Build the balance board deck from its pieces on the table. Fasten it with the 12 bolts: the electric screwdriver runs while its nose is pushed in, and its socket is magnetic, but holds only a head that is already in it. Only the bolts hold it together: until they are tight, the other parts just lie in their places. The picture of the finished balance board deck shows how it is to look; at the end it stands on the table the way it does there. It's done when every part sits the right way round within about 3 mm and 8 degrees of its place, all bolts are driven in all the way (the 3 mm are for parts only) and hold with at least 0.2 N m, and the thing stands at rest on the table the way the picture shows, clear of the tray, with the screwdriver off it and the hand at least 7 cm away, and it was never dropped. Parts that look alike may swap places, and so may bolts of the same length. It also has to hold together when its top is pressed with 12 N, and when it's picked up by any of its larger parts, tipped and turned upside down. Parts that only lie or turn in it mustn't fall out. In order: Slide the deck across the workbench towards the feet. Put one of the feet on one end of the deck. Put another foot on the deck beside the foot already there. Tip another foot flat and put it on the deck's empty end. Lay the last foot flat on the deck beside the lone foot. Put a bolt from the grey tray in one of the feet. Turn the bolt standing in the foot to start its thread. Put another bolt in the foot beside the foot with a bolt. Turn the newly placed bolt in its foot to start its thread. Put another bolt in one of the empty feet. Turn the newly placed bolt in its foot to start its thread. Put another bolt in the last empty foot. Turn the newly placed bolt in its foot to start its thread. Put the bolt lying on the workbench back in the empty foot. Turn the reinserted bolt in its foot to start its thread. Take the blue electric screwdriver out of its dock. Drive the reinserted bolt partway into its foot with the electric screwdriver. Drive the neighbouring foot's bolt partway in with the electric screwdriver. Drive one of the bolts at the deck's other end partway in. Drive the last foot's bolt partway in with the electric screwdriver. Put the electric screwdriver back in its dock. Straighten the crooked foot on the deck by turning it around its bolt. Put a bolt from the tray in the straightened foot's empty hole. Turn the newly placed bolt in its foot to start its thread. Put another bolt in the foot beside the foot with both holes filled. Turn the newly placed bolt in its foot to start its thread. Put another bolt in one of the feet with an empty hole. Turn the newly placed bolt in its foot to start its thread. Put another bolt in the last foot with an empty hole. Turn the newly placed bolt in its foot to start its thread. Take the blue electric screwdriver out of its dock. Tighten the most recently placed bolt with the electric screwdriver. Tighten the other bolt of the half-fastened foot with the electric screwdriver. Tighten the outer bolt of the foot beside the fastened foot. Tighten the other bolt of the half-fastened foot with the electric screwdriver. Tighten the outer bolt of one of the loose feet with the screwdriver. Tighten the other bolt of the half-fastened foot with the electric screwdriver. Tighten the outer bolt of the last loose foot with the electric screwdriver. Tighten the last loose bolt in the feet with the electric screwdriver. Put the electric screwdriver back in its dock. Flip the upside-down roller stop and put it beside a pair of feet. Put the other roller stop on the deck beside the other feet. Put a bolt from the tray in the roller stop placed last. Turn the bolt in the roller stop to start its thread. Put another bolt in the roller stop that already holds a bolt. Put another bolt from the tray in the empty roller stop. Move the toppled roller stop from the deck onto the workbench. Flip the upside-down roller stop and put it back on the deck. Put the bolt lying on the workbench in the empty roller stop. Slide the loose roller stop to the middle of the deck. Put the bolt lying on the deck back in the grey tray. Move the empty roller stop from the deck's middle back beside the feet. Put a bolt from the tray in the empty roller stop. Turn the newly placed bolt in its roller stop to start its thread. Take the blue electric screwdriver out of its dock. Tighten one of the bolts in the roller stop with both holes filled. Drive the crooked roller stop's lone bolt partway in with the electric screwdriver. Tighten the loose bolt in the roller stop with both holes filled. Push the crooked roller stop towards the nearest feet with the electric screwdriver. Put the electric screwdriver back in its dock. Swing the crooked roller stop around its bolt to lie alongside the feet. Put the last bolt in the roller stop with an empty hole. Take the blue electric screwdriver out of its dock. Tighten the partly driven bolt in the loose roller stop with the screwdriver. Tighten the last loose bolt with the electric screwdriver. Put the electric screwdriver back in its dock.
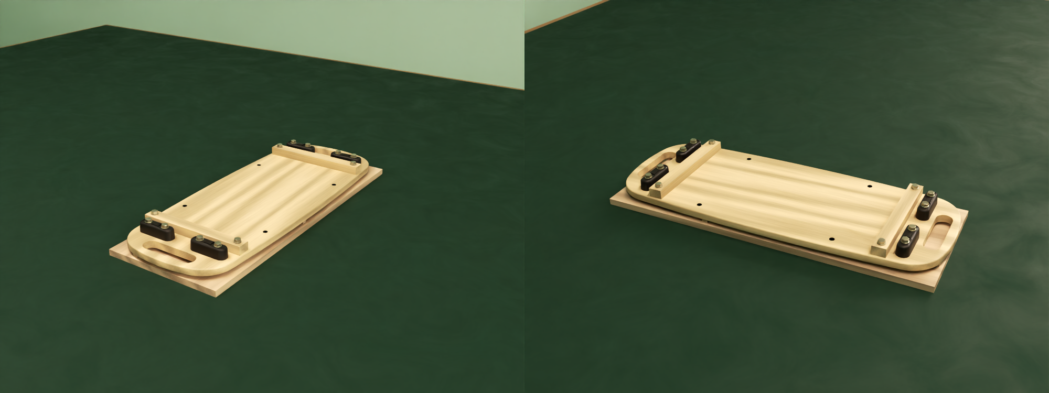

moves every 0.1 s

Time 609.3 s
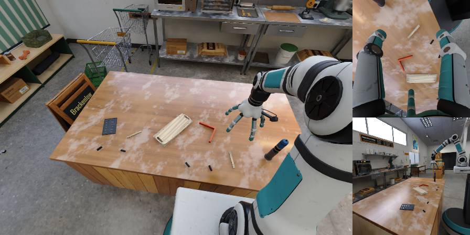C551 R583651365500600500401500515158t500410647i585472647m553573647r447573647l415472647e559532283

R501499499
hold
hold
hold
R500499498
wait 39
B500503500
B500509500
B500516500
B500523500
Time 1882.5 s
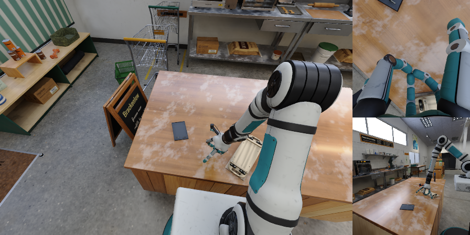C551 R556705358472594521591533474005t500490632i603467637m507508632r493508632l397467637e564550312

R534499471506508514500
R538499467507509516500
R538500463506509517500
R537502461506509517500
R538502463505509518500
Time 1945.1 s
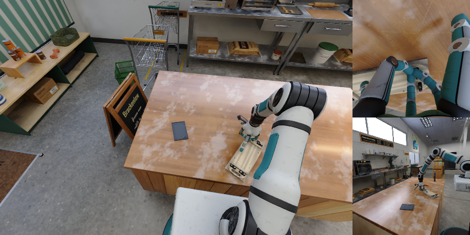C551 R616716382507600496592492463000t500494632i608465633m506504633r496504633l389464631e584575325

R500501500504551498500
R500500499503551498500
R500500499503550498500
R500501499504550497500
R500500500503544497500t500500499r501500500
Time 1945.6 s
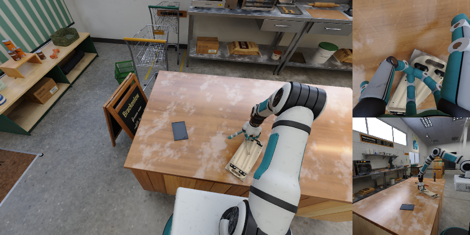C551 R616716382507600496523494403000t500494632i608465633m506505634r496504633l389464631e584575325

R500498500502526499500t500496500i502500499m500503499r499503500l500499500
R500496500501502500500t500491500i504499497m504507499r495508499l499499498
R500496499499475501500t500488500i505499496m506510499r493511499l498499498
R500494499497457502500m505508499l497499497
R500490499496449502500t500495500
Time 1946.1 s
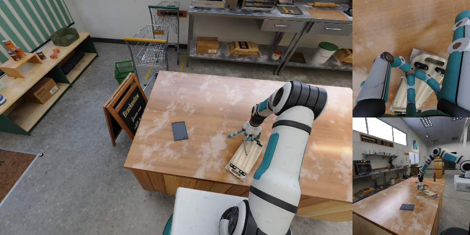C551 R616715382507600496534494406017t500483632i612464630m510513633r490513632l389464631e584574325

R502486498497449502500t500499500m500501500r499502500
R506485492498453503500t500497500m502503500r498503500
R510484487499457504500t500497500r498503500
R512484484501460505500
R512485484501464505500
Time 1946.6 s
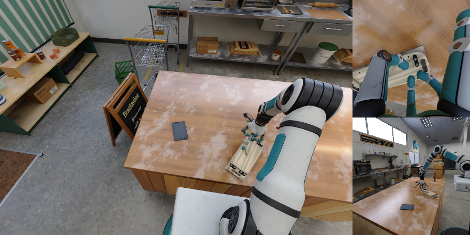C551 R619708378505600498591495459026t500479632i613463629m512517632r488517632l389464631e585567319

R510489487501474504500
R507492492501484502500
R503496496500492501500
hold
hold
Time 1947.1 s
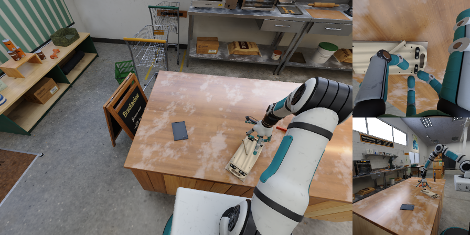C551 R622704374500600500600500493027t500478632i613463629m513518632r487518633l389464631e587565316

R500499499500500500500
hold
hold
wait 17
R499499499500498500500t500501500m499499500r501499500
R498501501500480499500t500505500m497496500r503496500
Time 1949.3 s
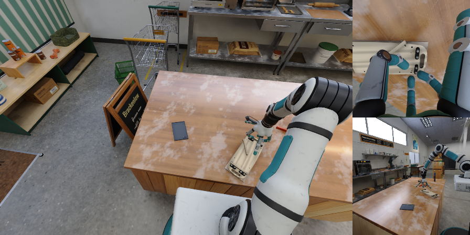C551 R622704374500600500600500498027t500479632i613463629m512517632r487517633l389464631e587564316

R496504502500460499500
R496505503499450499500t500502500m499498500r502498500l499500499
R496504504498448499500t500504497i498500502m497496497r503496497
R495504504498448499500t500509493i494502505m494492494r506492494l502501502
R495504504498448500500t500514490m492489491r508489491l505502504
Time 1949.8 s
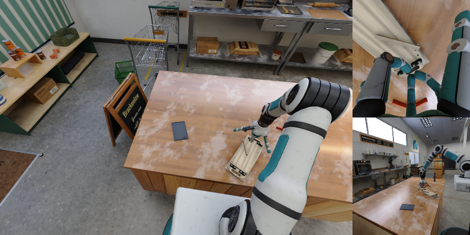C551 R620707376503600499561500579008t500488628i610464632m507510629r493510629l390464632e586567318

R495504503498448500500t500510493i494502505m494492493r506492493l507502506
R495504503498448500500t500493506i505498496m503505504r497505504l496499496
R495505503498448500500m503507506
R496505503497448500500l496498496
R496505502497448500500l496498496
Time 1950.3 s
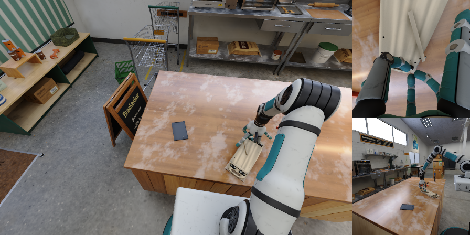C551 R618710378505600497469504595015t500484632i612463630m509512632r491513632l391465633e585569321

R495505503497449500500m501501501l498499498
R495505503497449501500
R496505503496451501500l496499496
R497506502497464500500l496499496
R498507500499479500500
